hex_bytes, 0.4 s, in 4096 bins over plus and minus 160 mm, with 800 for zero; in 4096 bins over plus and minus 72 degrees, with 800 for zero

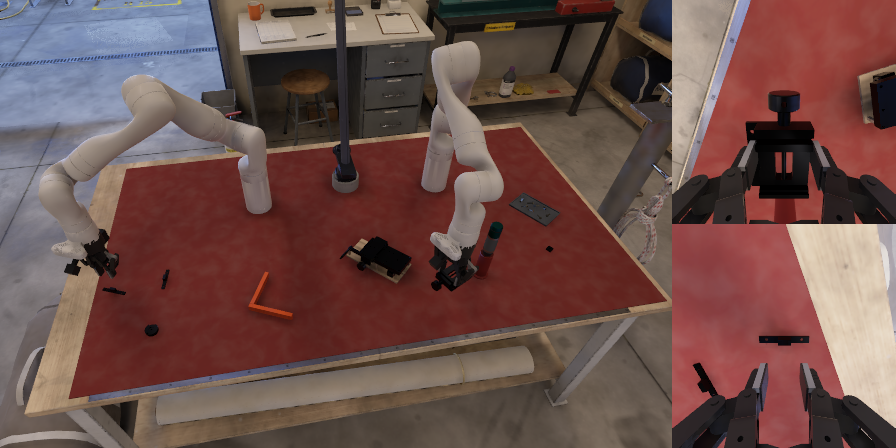R -672 1000 801, 0 100 0, -97 0 23, 32. L 312 958 756, -2 100 0, -59 -1 81, 51. Camera 1093, 0 71 70, 100 0 0

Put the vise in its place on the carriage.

800800800800800800A1C92FC7A80A80C7F06F385A
